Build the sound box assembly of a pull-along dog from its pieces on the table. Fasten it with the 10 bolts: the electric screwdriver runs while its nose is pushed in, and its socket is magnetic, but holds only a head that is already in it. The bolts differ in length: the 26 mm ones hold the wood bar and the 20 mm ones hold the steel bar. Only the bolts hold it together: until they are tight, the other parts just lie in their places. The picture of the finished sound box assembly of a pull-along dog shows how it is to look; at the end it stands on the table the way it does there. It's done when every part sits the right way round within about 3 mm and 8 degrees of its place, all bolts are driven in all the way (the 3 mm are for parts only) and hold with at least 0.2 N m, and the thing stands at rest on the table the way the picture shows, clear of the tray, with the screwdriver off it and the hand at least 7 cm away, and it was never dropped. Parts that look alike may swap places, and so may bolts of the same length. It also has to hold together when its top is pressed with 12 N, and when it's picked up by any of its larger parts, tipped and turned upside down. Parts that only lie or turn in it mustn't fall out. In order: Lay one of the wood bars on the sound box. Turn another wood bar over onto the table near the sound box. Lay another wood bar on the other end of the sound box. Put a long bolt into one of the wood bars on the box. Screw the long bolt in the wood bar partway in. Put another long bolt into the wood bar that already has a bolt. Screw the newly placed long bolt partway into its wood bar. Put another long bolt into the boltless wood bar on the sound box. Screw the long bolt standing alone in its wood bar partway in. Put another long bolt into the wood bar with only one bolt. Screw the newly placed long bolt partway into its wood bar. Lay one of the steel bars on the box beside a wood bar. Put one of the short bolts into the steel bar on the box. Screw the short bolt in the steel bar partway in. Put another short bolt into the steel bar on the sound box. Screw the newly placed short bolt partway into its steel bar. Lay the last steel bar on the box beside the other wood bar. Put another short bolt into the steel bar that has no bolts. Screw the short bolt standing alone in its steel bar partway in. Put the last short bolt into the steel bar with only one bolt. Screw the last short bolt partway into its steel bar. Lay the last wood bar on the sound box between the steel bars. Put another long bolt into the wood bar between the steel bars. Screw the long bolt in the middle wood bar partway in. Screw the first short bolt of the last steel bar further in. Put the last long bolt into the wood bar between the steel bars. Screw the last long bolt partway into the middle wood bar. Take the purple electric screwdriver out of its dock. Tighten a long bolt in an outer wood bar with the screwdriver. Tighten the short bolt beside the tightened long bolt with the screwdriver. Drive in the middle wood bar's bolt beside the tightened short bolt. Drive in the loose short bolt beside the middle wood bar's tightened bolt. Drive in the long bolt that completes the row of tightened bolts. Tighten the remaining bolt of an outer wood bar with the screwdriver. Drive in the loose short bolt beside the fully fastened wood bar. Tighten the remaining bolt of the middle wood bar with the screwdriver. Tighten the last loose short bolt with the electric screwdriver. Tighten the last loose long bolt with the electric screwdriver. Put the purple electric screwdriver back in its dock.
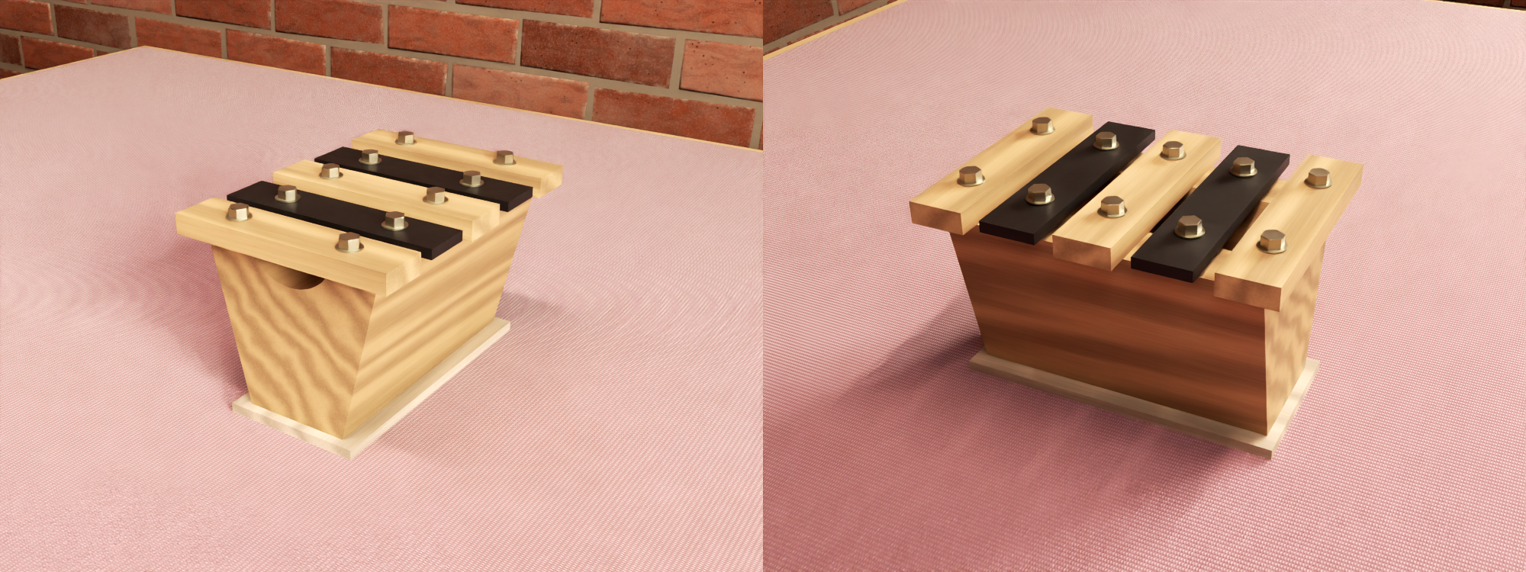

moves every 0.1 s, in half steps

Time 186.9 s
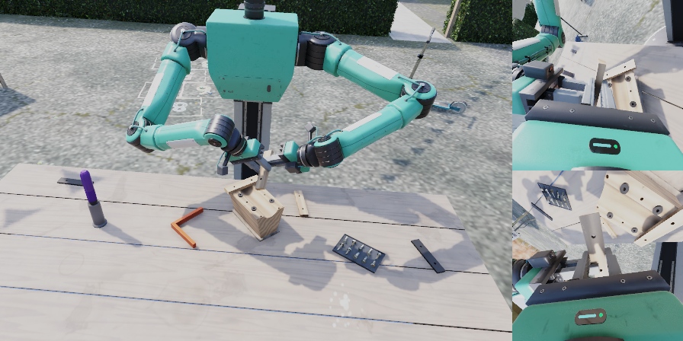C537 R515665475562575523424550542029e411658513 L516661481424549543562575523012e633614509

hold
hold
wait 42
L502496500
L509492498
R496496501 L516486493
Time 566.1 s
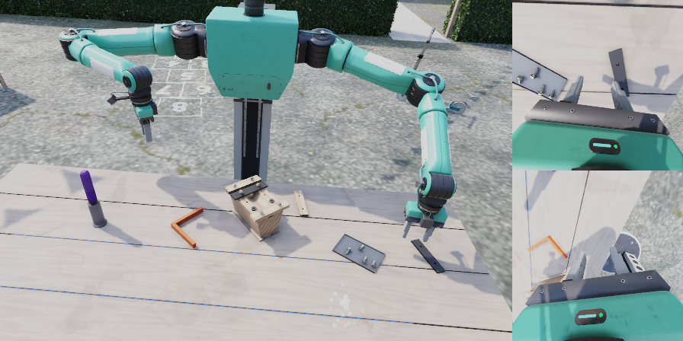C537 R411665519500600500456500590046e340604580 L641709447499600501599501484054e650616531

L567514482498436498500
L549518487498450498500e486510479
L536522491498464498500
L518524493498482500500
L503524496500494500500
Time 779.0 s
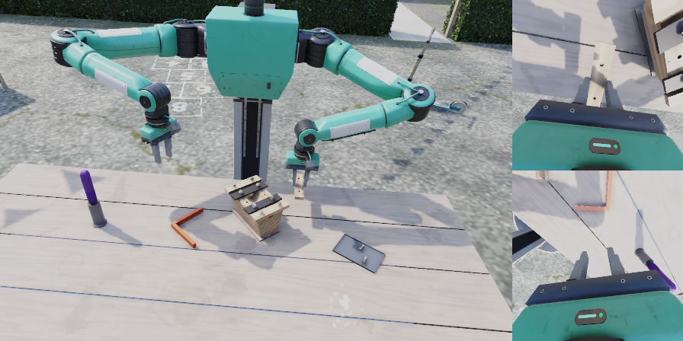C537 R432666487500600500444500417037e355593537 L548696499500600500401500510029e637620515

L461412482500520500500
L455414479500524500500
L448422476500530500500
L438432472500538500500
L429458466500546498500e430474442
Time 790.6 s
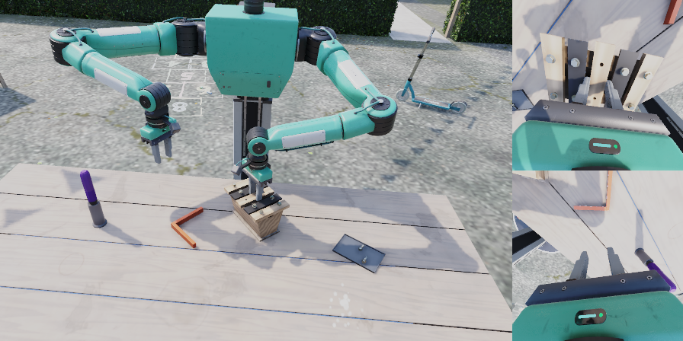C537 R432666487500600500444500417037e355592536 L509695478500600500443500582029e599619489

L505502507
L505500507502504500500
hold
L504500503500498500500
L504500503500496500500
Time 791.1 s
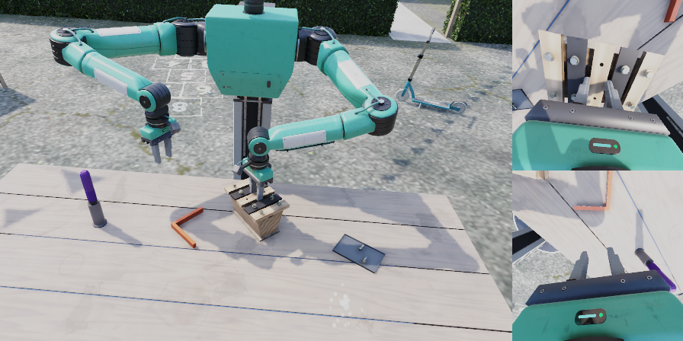C537 R432666487500600500444500417037e355592536 L509696479500600500443500582029e599620490

L502500502500502500500
L502500502
L502500502500498500500
L504500503500496502500
L504500503500502500500
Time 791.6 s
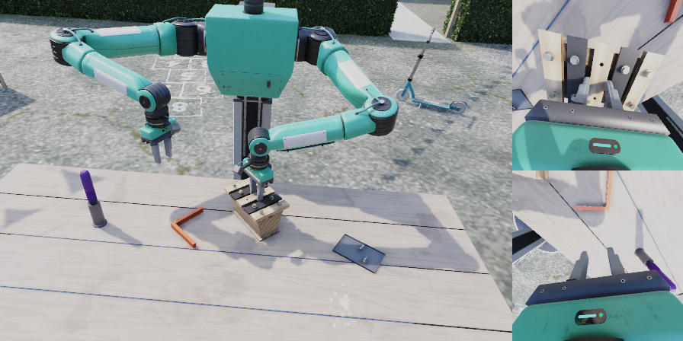C537 R432666487500600500444500417037e355592536 L509696479499600500443500582029e600620490

L504500503500504500500
L502502502500498500500
hold
L502500502
L502500502500500500500
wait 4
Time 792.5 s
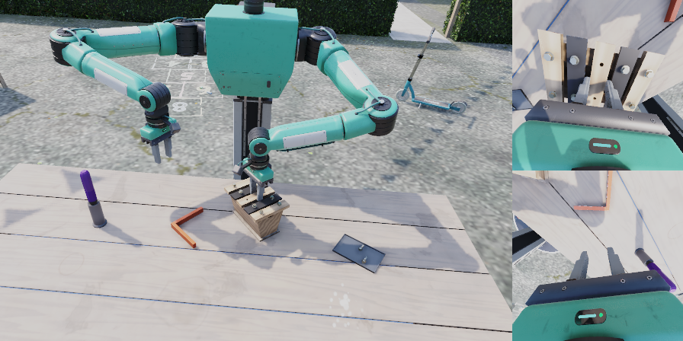C537 R432666487500600500444500417037e355592536 L509696479499600500443500582029e600620490

Le500510502
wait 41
L502498502
L502496502
hold
hold
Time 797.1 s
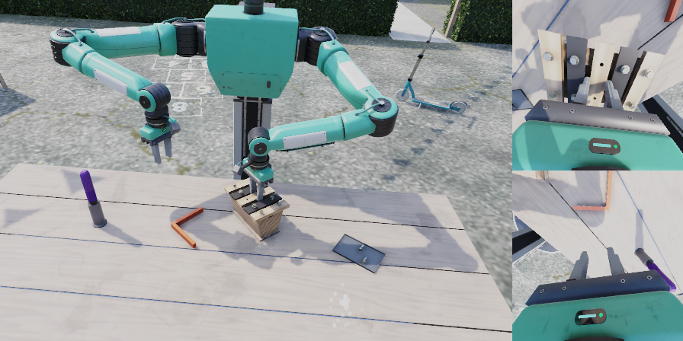C537 R432666487500600500444500417037e355592536 L509696479499600500443500582029e600621490

hold
L502498502500500500515
L502498500500500500503
hold
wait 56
L502498502
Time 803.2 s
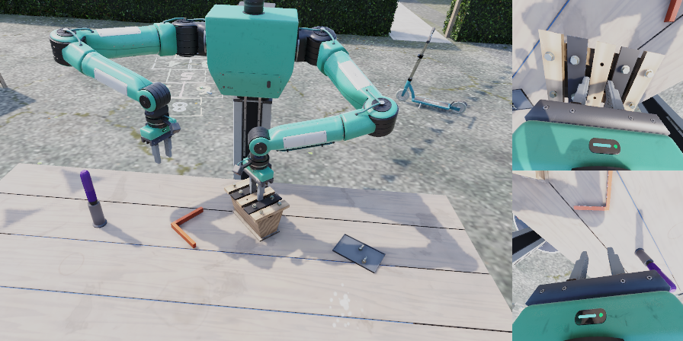C537 R432666487500600500444500417037e355592536 L509696479500600500443500582032e600621490

L501494504
L501490504
L502486502
L502480502
L502472500500494500500
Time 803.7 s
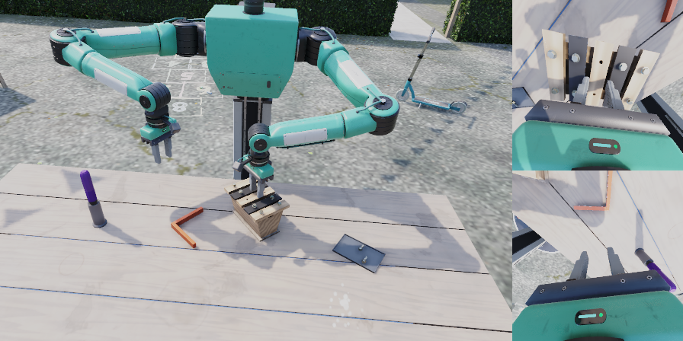C537 R432666487500600500444500417037e355592536 L509692479500600500443500582032e600619490

L504466499500484498500
L513462494501466494500
L524462492502448492500
L534470490500436490500
L538480491498430489500
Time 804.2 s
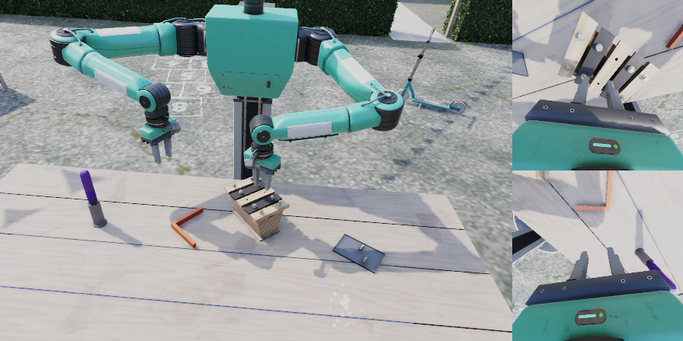C537 R432666487500600500444500417037e355592536 L515683477506600502413504550032e602615490

L539486489498426487500
L539492489500426488500
L539494489500424488500
L539496489498426487500
L539496489496426487500
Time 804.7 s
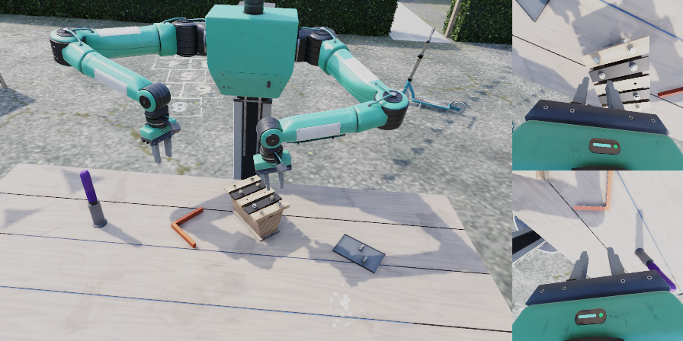C537 R432666487500600500444500417037e355592536 L525682474515599508403516482032e606615492

L541496489494426487500
L539496489492426486500
L539498489492426486500
L539498487491426484500
L539498487489426484500
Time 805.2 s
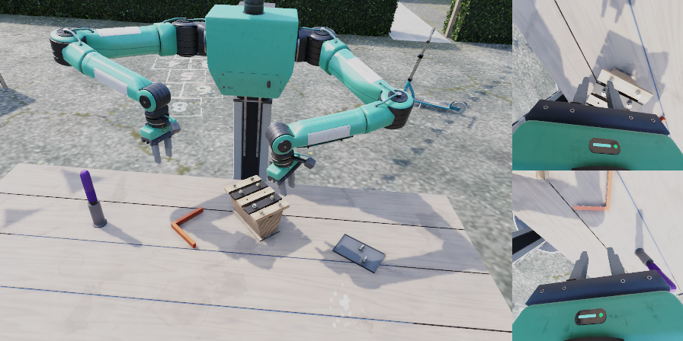C537 R432666487500600500444500417037e355592536 L535681470521597513441523423032e611616494

L539500489487428481500
L538502491487430481503
L539504489485428481500
L537506489484428479494
L535506488484430477500
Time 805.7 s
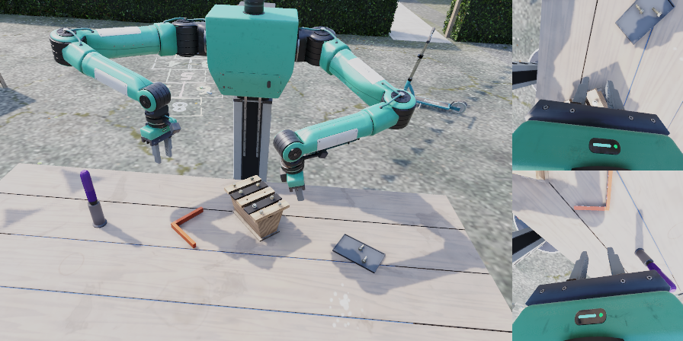C537 R432665487500600500444500417037e355592536 L546683467529594518507516402029e614617496

L537506489484432477495e498498500
L537508489482432476500e499478494
L539508489483432474500e497476493
L538508491483430474500
L536510493481432474500e495480493
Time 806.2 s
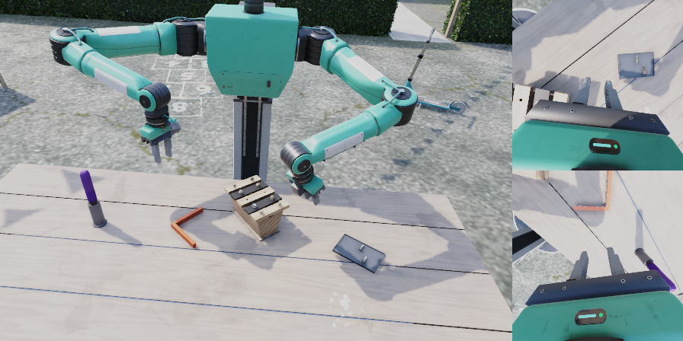C537 R432665487500600500444500417037e355592536 L556685463537590525567493426027e614614495

L536512493481432474500
L534506490481432474496
L536508493481432472500e494500499
L536512493479434472500e489482492
L534514490477434471500
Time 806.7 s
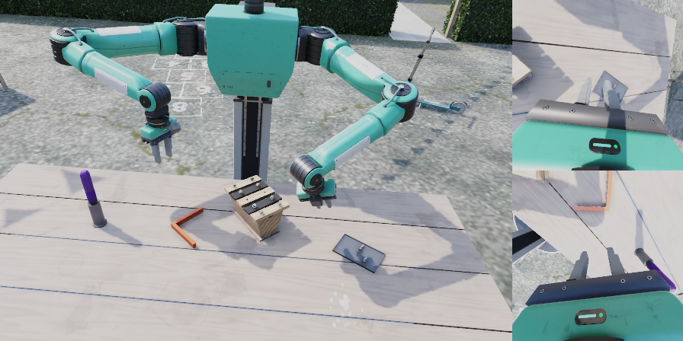C537 R432666487500600500444500417037e355592536 L565689460541585533591462483023e613610494

L535514488477434469500
L533514488475434469500
L535514488475436469500
L536516491476438467503
L538518491474438466500e493506497
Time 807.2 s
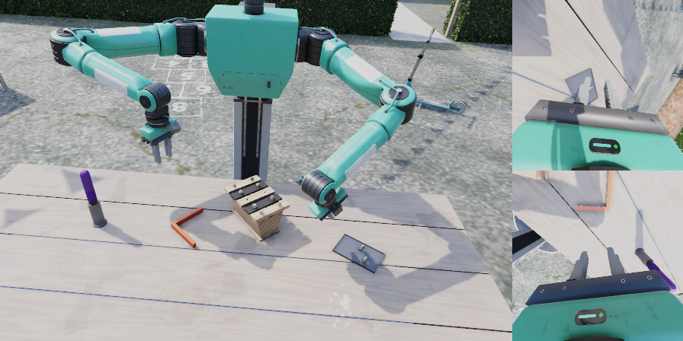C537 R432665487500600500444500417037e355592536 L574693457543580541567441545026e613612494

L538520491472438464495
L536520491473440462500
L536522491473442462500
L537524489473442460500
L539524489471444458500
